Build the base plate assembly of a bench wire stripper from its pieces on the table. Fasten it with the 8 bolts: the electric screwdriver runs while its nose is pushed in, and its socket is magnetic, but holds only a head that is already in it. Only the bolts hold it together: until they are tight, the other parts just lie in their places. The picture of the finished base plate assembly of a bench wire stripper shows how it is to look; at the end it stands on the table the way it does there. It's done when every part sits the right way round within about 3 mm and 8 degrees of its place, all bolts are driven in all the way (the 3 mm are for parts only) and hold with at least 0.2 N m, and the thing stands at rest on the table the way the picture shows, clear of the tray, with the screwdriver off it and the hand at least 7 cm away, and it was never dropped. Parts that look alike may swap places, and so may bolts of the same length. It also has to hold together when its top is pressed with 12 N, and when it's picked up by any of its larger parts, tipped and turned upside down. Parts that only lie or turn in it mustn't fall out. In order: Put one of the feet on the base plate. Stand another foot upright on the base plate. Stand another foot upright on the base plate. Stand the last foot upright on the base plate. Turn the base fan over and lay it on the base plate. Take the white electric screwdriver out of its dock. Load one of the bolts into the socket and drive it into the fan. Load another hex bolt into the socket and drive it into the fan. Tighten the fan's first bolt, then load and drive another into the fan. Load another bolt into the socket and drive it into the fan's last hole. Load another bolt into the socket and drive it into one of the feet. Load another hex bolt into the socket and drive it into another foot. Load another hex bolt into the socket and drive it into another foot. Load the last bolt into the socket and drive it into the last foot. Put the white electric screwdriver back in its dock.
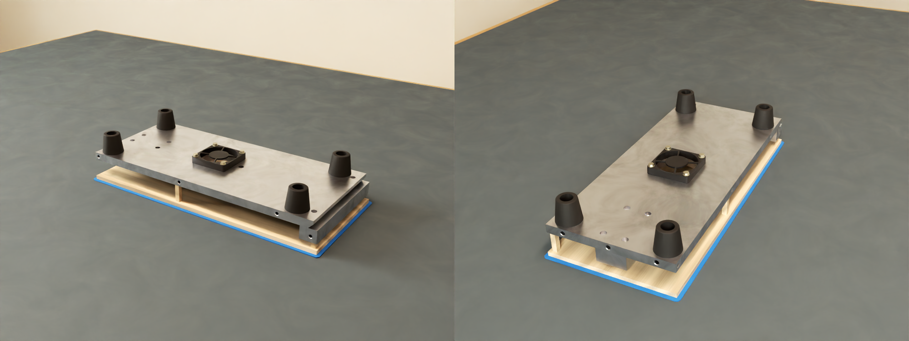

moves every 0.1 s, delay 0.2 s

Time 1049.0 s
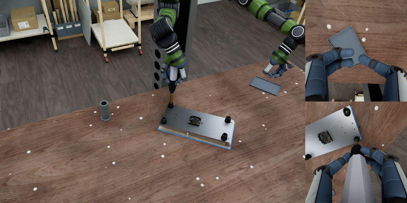C542 R524681480501600500417501556019t500483645i512517645m488519645e520643574 L653706525500600500407500463009t500514630i512488631m488488631e627635605

hold
hold
hold
hold
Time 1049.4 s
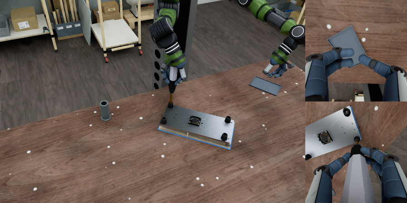C542 R524681480500600500417501556019t500483645i512517645m488519645e520643574 L653706525500600500407500463009t500514630i512488631m488488631e627635605

hold
hold
hold
hold
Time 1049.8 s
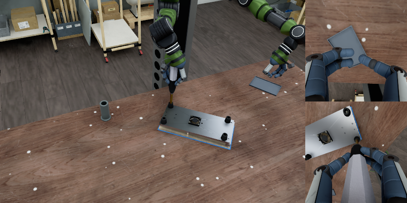C542 R524681480501600500417501556019t500483645i512517645m488519645e520643574 L653706525500600500407500463009t500514630i512488631m488488631e627635605

hold
hold
hold
hold
